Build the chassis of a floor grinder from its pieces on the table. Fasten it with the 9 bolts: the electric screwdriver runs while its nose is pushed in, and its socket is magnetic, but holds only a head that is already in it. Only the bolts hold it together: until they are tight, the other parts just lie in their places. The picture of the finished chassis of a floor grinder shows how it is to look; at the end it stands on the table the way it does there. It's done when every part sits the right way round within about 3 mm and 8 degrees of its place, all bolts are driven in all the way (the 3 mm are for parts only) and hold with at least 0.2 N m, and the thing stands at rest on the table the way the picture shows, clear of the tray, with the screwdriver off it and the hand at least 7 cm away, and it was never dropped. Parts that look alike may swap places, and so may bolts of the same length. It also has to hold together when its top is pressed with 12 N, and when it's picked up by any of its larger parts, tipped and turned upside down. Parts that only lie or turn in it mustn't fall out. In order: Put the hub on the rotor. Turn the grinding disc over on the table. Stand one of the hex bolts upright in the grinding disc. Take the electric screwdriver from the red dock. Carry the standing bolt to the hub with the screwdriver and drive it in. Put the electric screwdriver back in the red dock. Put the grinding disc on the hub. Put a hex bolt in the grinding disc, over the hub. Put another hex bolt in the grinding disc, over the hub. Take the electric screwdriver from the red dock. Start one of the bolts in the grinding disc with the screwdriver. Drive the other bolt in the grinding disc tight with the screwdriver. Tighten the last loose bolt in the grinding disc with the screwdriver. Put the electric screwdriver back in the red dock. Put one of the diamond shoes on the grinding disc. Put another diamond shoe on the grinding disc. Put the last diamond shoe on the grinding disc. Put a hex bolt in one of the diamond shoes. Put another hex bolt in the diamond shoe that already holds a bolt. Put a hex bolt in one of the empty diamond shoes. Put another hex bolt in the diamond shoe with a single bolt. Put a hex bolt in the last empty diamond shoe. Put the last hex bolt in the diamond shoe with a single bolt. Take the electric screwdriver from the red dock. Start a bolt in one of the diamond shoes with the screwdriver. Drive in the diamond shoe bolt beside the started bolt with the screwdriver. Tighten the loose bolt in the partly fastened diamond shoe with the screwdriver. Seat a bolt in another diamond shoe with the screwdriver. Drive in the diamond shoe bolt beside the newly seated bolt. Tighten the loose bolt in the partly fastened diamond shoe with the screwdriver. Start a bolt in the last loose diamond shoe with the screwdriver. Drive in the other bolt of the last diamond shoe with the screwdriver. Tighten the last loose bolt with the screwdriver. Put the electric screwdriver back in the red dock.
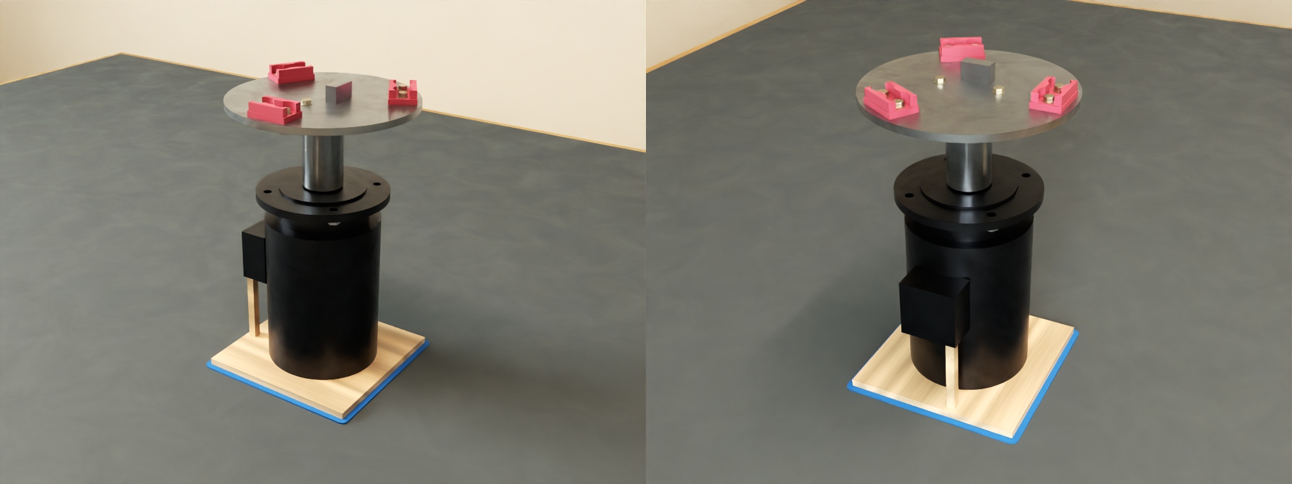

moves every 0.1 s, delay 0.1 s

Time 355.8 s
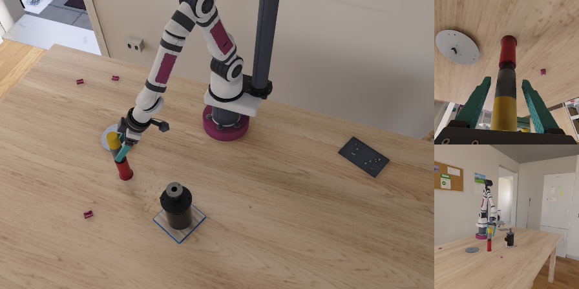C555 R427746415449586498504501400057

R529492516501498493500
R520498523502496491500
R510502525502496490500
R502505526503498489464
R495508527504500488500
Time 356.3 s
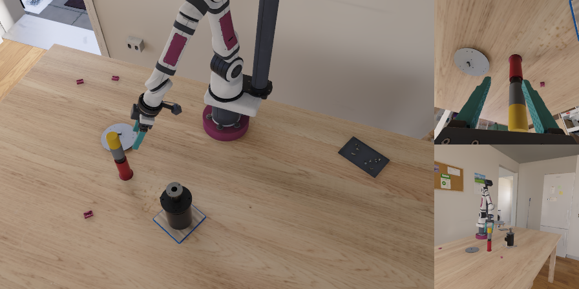C555 R438743425460592497510501401057

R489511528503502487500
R482514529502504486500
R477518530502504485500
R473522530503504483500
R471526529503503481500
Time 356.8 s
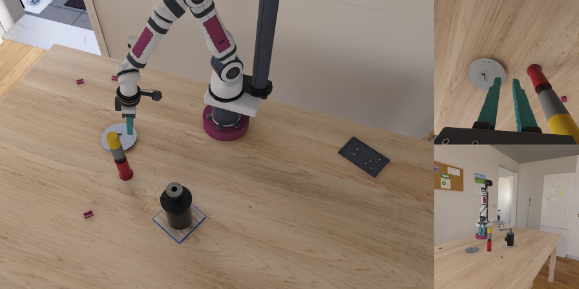C555 R428752441489599503506503400021

R470528527502501481500
R471529525502499482500
R472529523501498484500
R476528520499498487500
R482526515499499491500
